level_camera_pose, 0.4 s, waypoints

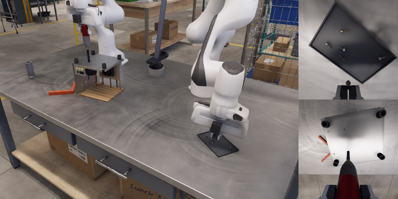R -305 302 1239, 0 100 1, 81 1 -58, 34. L 248 584 783, -7 100 4, 88 8 -46, 2. Camera 1408, 0 48 88, 100 0 0
R424576560500600501581501442034 L562646446493600504588508454002

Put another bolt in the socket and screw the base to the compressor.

R424576560500600501581500442000 L544638460469593521593534487000
